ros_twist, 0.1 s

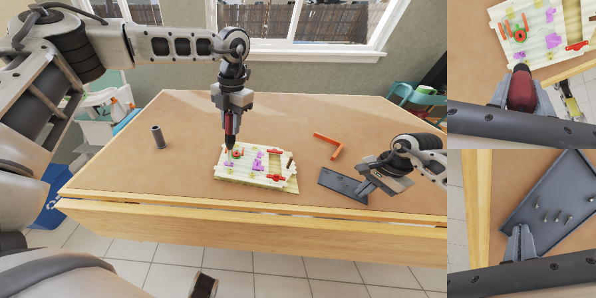R 532 -315 15, 0 0 -100, 79 62 0, 2. L 488 137 201, 1 -1 -100, -42 -91 0, 34. Base. Head 20 42. Camera 118 28 458, 70 25 -67, 34 -94 0

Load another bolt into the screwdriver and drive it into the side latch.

right_twist: {linear: {x: 0.000, y: 0.000, z: 0.000}, angular: {x: 0.00, y: 0.00, z: 0.00}}
right_gripper: {position: 0.000}
left_twist: {linear: {x: -0.001, y: -0.001, z: -0.003}, angular: {x: 0.00, y: 0.00, z: 0.00}}
left_gripper: {position: 0.000}
cmd_vel: {linear: {x: 0.000, y: 0.000}, angular: {z: 0.00}}
head: {pan: 0.00, tilt: 0.00}
